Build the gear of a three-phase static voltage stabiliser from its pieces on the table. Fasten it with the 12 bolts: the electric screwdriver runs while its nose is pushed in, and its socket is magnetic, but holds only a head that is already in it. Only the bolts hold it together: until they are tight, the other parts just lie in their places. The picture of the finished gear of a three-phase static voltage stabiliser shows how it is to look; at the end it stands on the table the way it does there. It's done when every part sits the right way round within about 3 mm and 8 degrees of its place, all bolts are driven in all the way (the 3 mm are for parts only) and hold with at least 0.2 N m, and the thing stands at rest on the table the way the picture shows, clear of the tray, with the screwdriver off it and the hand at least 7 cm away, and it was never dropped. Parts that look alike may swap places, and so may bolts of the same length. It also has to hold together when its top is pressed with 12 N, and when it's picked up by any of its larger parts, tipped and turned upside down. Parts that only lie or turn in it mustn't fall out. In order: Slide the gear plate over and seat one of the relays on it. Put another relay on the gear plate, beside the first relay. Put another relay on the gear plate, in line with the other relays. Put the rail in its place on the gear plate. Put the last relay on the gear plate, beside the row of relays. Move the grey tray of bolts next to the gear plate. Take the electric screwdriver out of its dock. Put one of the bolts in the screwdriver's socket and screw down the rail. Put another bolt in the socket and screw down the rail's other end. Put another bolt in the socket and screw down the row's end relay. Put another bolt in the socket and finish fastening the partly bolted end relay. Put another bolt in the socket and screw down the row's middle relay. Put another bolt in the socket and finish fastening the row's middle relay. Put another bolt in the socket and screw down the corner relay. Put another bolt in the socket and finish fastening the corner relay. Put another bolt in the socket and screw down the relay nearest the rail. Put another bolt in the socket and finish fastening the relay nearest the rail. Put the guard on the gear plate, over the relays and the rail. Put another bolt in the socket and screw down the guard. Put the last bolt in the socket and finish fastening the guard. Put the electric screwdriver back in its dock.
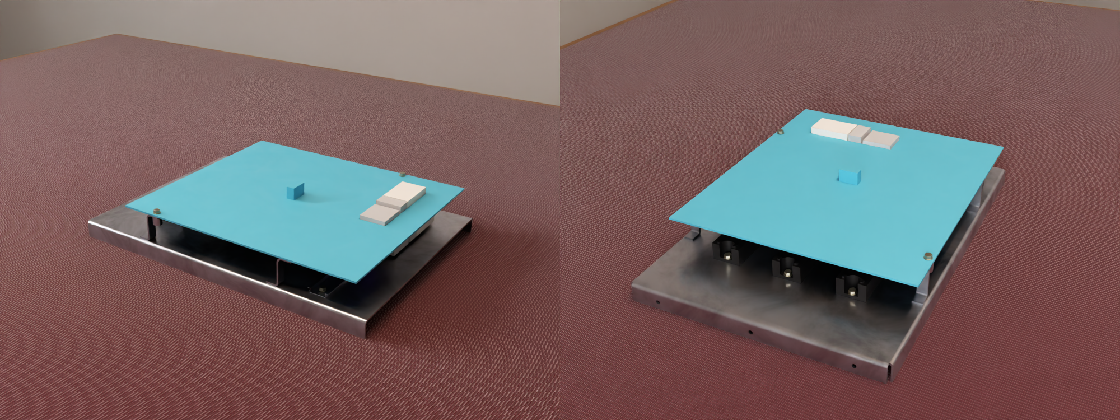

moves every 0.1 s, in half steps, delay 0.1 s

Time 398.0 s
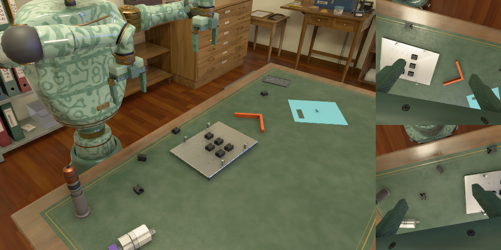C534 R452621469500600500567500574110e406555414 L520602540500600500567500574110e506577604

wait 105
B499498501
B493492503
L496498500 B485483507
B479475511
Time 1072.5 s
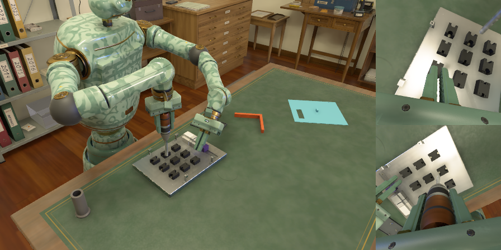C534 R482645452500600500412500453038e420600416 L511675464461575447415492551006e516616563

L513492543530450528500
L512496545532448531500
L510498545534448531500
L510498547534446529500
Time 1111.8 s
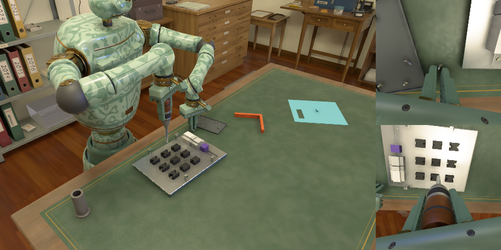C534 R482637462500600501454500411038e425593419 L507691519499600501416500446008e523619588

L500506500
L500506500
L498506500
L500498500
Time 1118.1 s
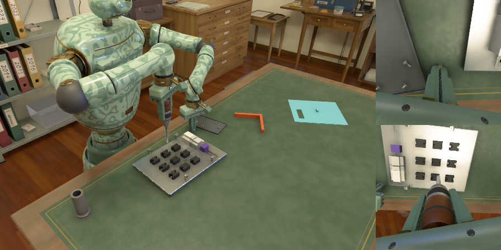C534 R483637464500600501454500411038e427592420 L507691519500600500416500446002e523619588

R523486564 L496458500498502500500
R528482580 L494456500488510505500
R531480591 L494458498473522510500
R531476593 L492466497463532513500
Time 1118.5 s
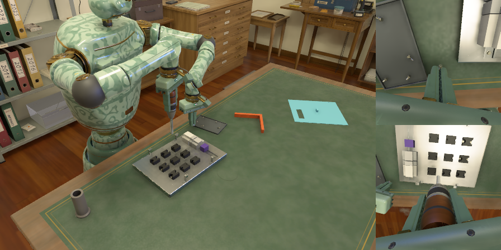C534 R488634478500600500454500411038e440590429 L506683519497600493413494451002e524616594

R529472593500500498500 L491470493457538517500
R527474590 L491474491451538516500
R529480589500500498500 L493476491447538512500
R529482587 L493476491445536510500
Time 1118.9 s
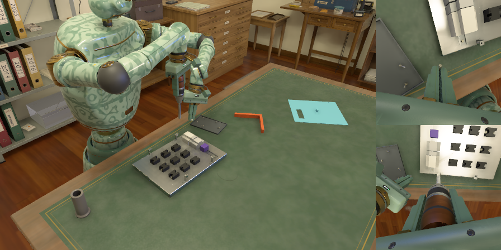C534 R495629498500600500454500411038e454587444 L505677517480591464405472483002e522621611

R523482584 L491476493443534507500
R517484568500500498500 L490478495444532503500
R512486545 L492480495442530501500
R508490523 L494482496440526499500
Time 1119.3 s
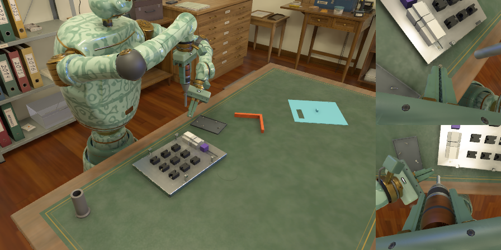C534 R501626515501600500455500411038e461584457 L503671516463568437407469521002e516629624

L494482496436522497500
L494484498438520495500
L494486500440516495500
L494488500452512496500
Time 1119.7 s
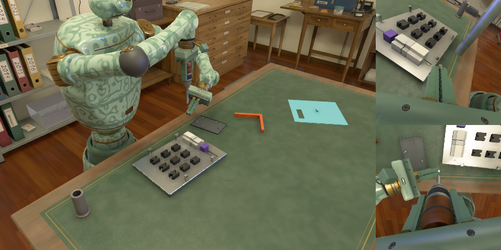C534 R501626517501600500455500411038e461584458 L502668516452536420412488547002e508641629

L496492500468508497500
L496496500482504501500
hold
hold
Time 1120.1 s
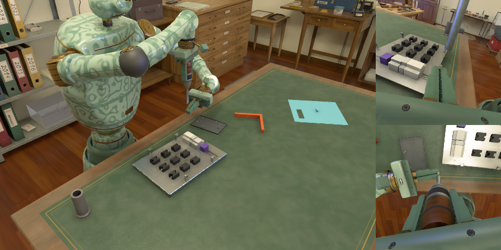C534 R501626517501600500455500411038e461584458 L502666516449519416415499552002e504646629

hold
hold
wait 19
L498492502492502503500
L496480502483502509500
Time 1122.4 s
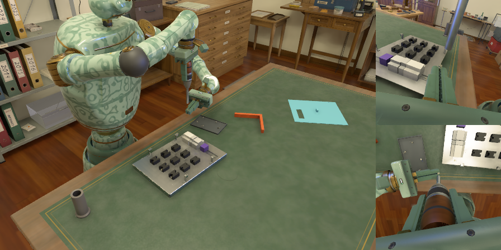C534 R501626517501600500455500411038e461584458 L502666516448516416415500553002e504647629

L496472502477500514500
L496472502475500516500
L496476500479500512500
L498482498485500507500
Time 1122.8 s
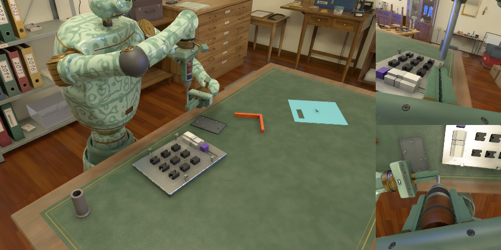C534 R501626517501600500455500411038e461584458 L501660516447497415415500553002e500652628

L498486498492500503500
L496490500498500502500
L496494500
L498496498
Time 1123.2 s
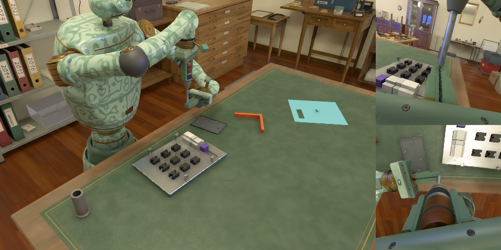C534 R501626517501600500455501411038e461584458 L501658516447493415415500553002e499653627

L496496496
L496496498502500498500
L498498500511500493500
L498498502521500488500
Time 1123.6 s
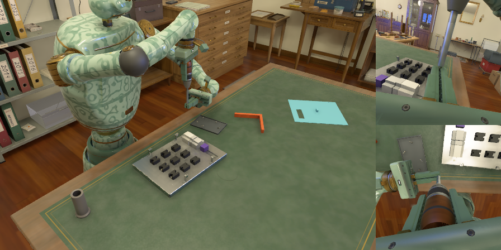C534 R501626516500600499454500411038e461583458 L500658515447498415415500553002e501652628

L500496504525500484500
L500496506525500484500
R500500502500524498500 L500496506517500489500
R500498500500556498500e504518500
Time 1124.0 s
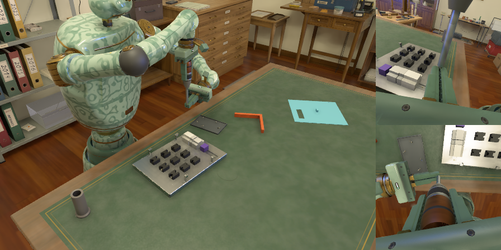C534 R501625517500600500448500415038e461584458 L501658516448519416415500552002e506643631

R498498498500574498500 L498496502500502500500
R498500498500580500500
R500500498498578500500 L498498500500500500500
R500498498496576500500
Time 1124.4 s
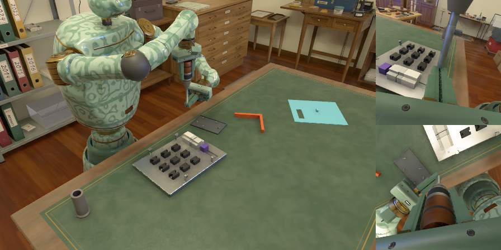C534 R501626516500600500409500458038e462588458 L501658516448519417415500553001e506642630

R498498498498578500500
R498498498498576498500
R498498498498552498500
R500498500498522500500
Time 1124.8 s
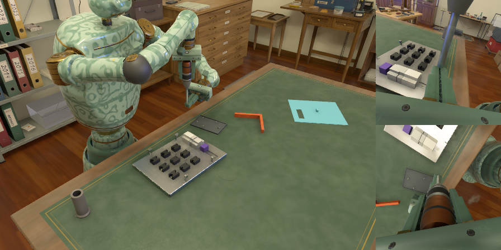C534 R501626516500600500400500508038e463591458 L501658516448519417415500553002e506642630

hold
hold
hold
hold
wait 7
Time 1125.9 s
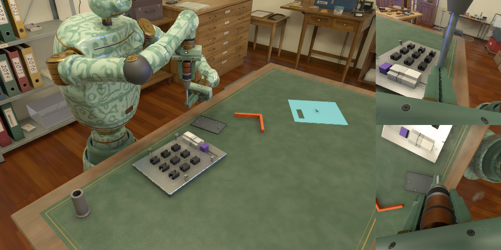C534 R501626516499600500401499511038e463591459 L501658516448519417415500553002e506642630

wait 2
L500498500500500500514
L500498500500500500509
hold
L498500502
L500500504
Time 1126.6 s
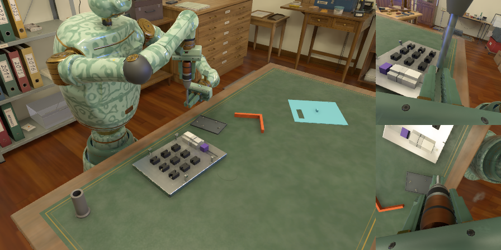C534 R501626516500600499401500511038e463591459 L501658516448519417415500553011e506642630

L505502508
R498494500 L511506517
R498486500 L516510525502502498500
R494480496500498500500 L513514517507504493503
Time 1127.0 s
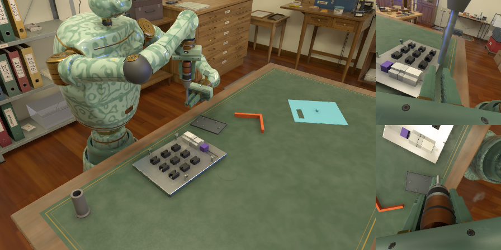C534 R501625516500600499401500511038e463590459 L503659519448519417415500553011e505642632

R489480485500494500500 L498518480515510483500
R481486464500490500500 L483520442522516478493
R469506437500484500500 L472522422526518474500
R456522422500480500500e462526423 L469524413528520472500
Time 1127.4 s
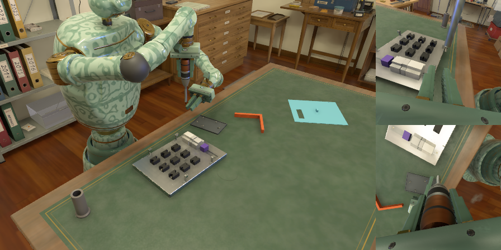C534 R498623510500600499400500504038e458589451 L501663512444536425421503561004e513639619

R451526416500476500500 L469522411526522472500
R451524414500476502500 L471520413526522474500
R449524414500476502500 L471518417528524476500
R451524416498476500500 L470522423526524478500
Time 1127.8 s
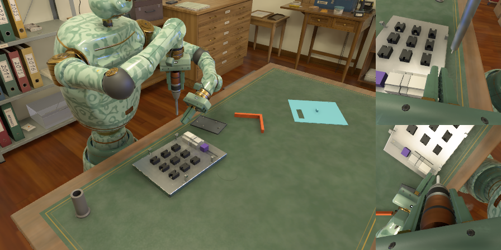C534 R488629492500600500401500487038e446594433 L494669493442561445434504575004e520632591

R450524418498476500500 L475526436521520484500
R452524420500476502500 L480530454515514487500
R452524418500476502500 L482536472507508493500
R452526420500478500500 L485538485
